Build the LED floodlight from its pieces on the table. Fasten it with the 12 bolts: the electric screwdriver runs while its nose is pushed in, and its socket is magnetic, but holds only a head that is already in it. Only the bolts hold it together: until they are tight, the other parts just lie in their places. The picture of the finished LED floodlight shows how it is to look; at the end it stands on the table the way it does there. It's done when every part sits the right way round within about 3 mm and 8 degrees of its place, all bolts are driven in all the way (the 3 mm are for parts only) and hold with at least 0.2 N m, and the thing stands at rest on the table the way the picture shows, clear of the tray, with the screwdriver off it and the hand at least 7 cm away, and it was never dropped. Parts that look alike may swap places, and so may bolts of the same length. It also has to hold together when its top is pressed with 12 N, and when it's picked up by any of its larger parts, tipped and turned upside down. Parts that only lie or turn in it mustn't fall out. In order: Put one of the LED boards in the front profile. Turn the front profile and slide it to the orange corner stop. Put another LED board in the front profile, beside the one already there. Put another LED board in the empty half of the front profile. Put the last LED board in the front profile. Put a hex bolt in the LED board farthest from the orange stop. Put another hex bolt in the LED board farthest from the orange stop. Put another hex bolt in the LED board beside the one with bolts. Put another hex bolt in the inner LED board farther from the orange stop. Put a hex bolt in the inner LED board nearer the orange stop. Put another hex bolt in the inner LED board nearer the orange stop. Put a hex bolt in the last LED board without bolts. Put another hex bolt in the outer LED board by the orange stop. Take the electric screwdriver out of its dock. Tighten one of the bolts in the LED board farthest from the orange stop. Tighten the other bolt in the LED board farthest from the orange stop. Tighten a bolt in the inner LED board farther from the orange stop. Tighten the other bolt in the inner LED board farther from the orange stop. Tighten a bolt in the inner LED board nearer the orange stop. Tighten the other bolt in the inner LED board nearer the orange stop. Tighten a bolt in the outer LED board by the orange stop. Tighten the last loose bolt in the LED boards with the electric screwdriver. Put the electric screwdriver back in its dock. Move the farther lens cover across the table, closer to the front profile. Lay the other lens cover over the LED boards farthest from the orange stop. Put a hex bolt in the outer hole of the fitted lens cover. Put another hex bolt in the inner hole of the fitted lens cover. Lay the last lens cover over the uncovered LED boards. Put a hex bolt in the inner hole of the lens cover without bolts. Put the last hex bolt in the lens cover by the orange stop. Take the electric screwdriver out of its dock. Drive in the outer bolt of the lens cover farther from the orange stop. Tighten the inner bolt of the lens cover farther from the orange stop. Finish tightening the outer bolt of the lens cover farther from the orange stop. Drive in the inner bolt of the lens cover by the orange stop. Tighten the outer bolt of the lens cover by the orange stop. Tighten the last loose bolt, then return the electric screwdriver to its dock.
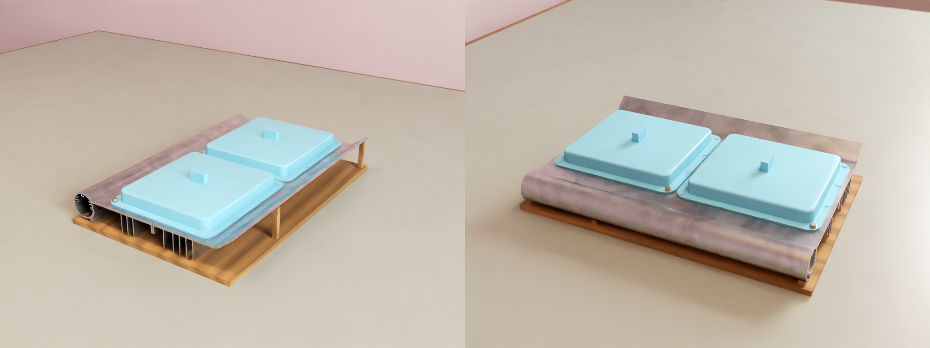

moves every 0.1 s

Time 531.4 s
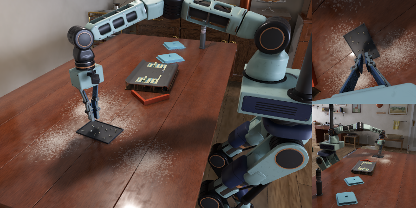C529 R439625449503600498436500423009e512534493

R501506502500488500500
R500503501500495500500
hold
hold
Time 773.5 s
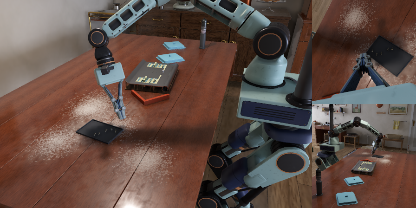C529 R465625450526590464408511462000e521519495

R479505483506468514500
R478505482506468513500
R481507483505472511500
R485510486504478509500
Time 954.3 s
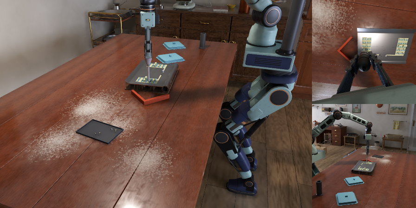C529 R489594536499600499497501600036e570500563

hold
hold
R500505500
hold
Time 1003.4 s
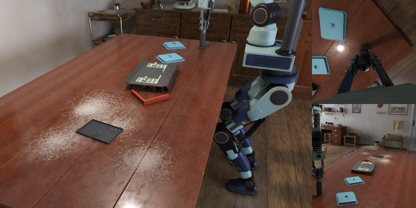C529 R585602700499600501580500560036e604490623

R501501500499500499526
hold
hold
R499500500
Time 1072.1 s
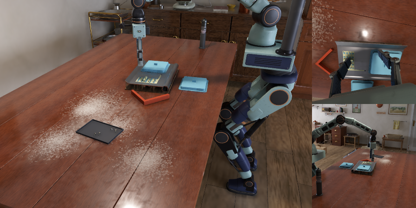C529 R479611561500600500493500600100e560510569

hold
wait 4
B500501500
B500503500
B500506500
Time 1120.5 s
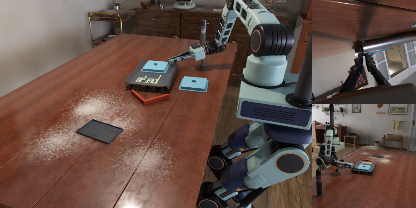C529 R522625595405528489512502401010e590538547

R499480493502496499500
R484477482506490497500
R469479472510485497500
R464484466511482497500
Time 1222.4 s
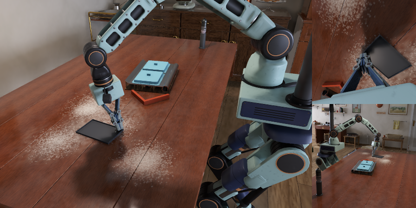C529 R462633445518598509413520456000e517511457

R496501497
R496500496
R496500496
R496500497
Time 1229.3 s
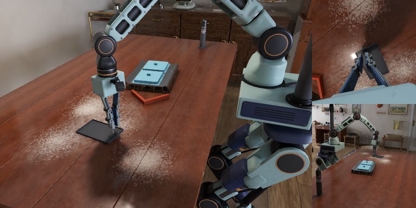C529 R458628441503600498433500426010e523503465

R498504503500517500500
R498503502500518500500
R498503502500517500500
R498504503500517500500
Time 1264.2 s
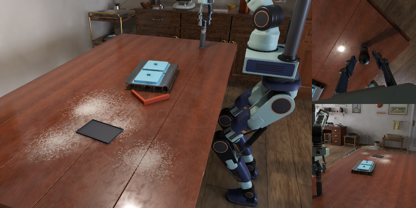C529 R585596699500600500585500553062e593502615

R500520501
R500512501500500500500
R500508500
hold
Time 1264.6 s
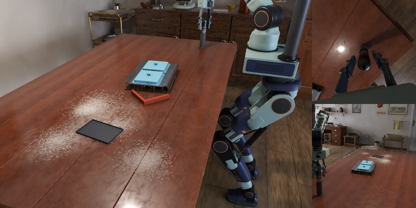C529 R585601699500600499584500554062e592504616

R500501500
hold
hold
R500500500500500500460
R500500500500500500460
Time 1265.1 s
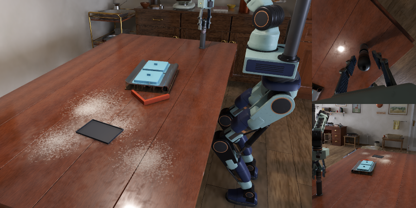C529 R585601699500600499584500554055e592504616

R500500500500500500460
R500500500500500500460
R500500500500500500490
R500500500500500500490
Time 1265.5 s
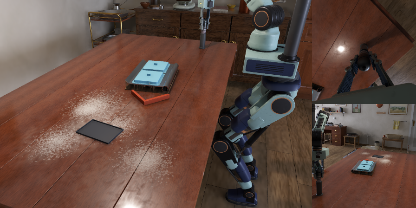C529 R586601699500600499584500554036e592504616

R500500500500500500490
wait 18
R500497500
R499491500
R499479500
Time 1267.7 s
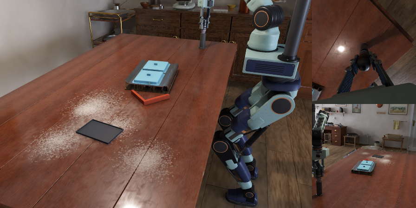C529 R585599699500600499584500554036e592504616

R500466499
R501458499
R501456500
R501461501
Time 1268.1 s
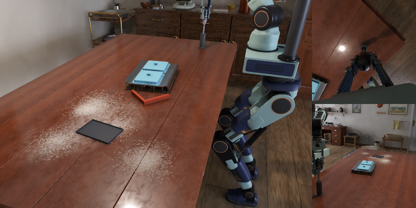C529 R586581699500600500584500554036e595499613

R501470501
R499477499
R496480494
R491481485500497500500
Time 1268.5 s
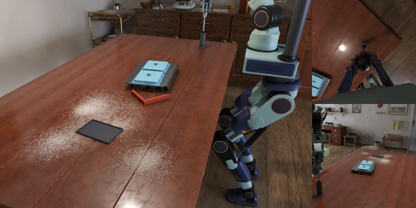C529 R585573698500600500584500554036e596497612

R482484472500493500500e493483475
R476486462500491500500
R473489458500490500500
R475493458500490500500
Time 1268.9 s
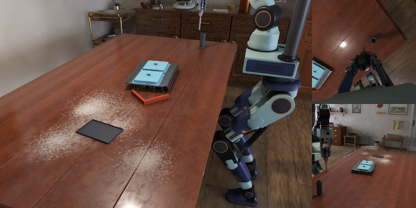C529 R574567682500600500576500565036e594488599

R476496458499489500500
R475498457499489500500
R475500459499489500500
R474501458499489500500
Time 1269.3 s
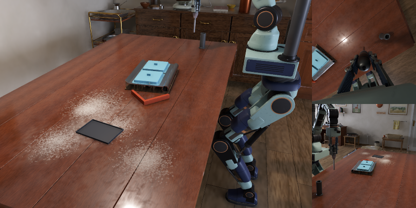C529 R564567666500600500565500576036e595481586

R474502458499490500500
R473503458500490500500
R472504457500489500500
R473504458500489500500
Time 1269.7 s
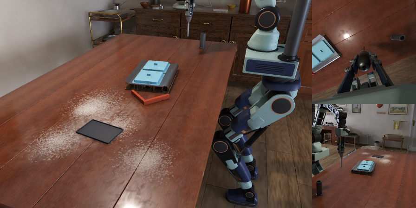C529 R551568648500600501552499585036e597477576

R475505459499490500500
R475506459499490500500
R475507457499489500500
R475508457500489500500
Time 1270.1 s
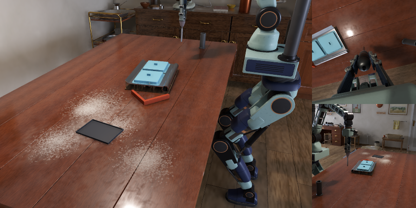C529 R539572630501600500538500593036e598476570

R475509457500489501500
R474511458499489501500
R475513459499490500500
R475514460500490500500
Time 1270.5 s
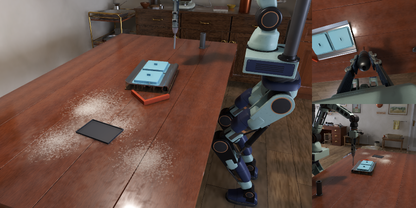C529 R526578610500600500520500598036e595476566

R477516461500489500500
R481518467500491500500e487505490
R485518476499494501500
R491515485499496501500
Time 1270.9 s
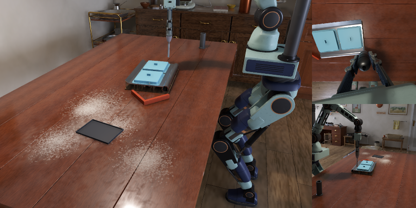C529 R518585597500600500509500600036e590478562

R497512493
R499508498
R500504500500500500500
hold
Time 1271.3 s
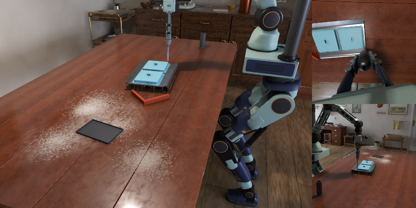C529 R517589596500600500507500600036e588479562

hold
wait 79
R500497500
R500492500
R500486500
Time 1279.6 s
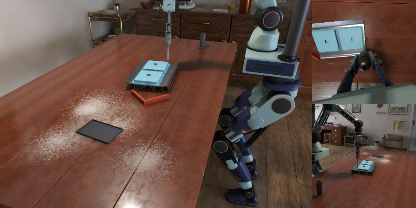C529 R517588596500600500508500600036e588479562

R501482500
R501484501
R501494500
R501506499500500499500
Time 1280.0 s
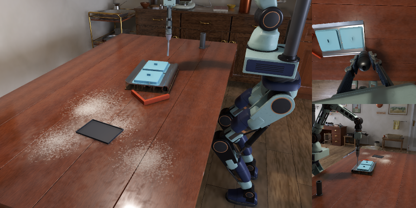C529 R517582596500600500508500600036e591478562

R500512498
R500511498500500499500
R500508498
R500505499
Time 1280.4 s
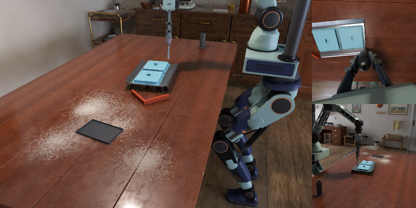C529 R517587596501600500508500600036e588479562

R500502500
hold
hold
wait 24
R502500499501500500500
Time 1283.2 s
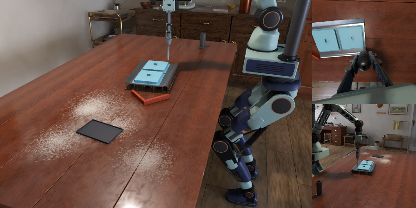C529 R517588596501600500508500600036e588479562

R505504497502499499500
R506506496502499499500
R503506498
R500505499
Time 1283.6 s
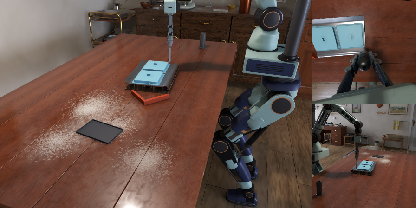C529 R519590594502600502507498600036e588479561

hold
hold
hold
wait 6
R500499501
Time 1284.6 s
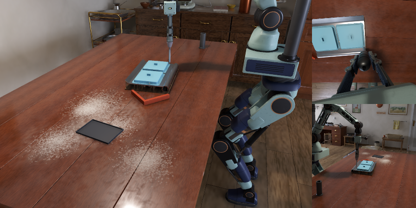C529 R519591594502600502507498600036e588479561

R499499501499500500500
R499499501
hold
hold
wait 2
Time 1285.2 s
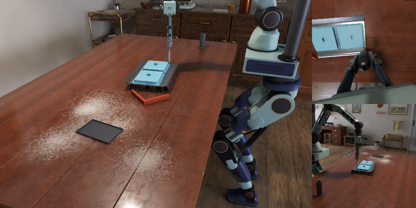C529 R518591595502600501507499600036e587480562

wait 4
R500499500501500501500
R500499499
hold
hold
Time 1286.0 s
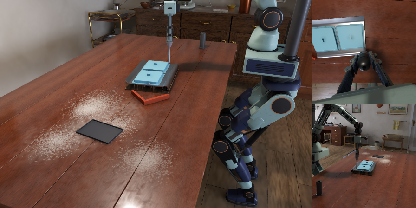C529 R518591594501600502507498600036e588479561

hold
hold
hold
hold
hold
hold
hold
R501499500
hold
R501499500
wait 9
R500500500
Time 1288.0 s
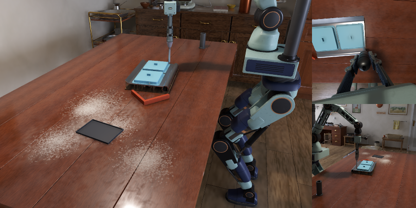C529 R519591594502600502507498600036e588479561

R500501500
R500501500
R500501500
R500501500
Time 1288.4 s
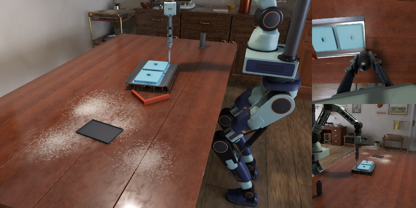C529 R519592594502600502507498600036e588479561

R501501500
hold
R500501500
R500501500
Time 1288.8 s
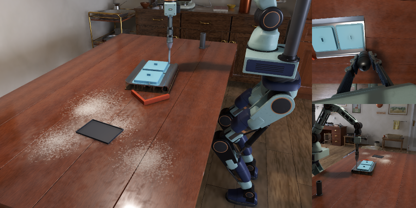C529 R519593595501600502507498600036e587479562

hold
hold
hold
hold
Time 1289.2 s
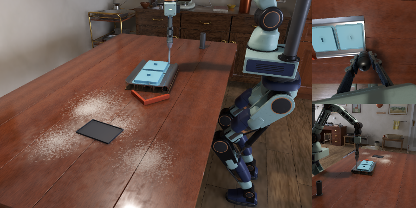C529 R519593595501600502507498600036e587479562

hold
Re501500505
hold
hold
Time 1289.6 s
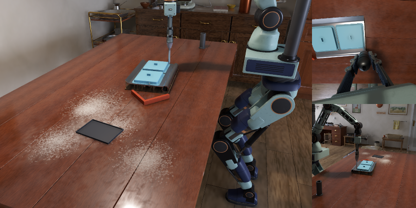C529 R519593594501600502507498600036e588479563

hold
hold
hold
hold
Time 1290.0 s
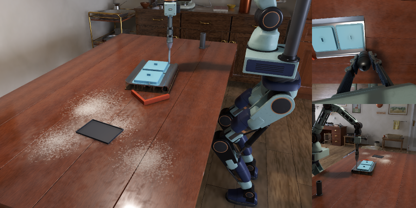C529 R519593594501600502507498600036e588479563

hold
hold
hold
hold
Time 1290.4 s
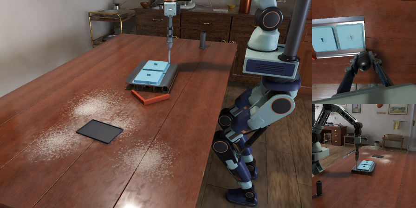C529 R519593594501600502507498600036e588479563

hold
hold
hold
hold
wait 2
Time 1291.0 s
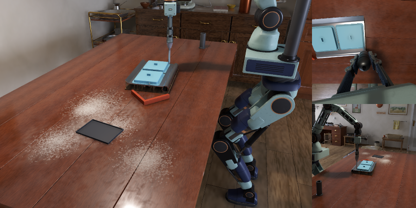C529 R519593594501600502507498600036e588479563

hold
hold
R500502500
R500503500
R500503500
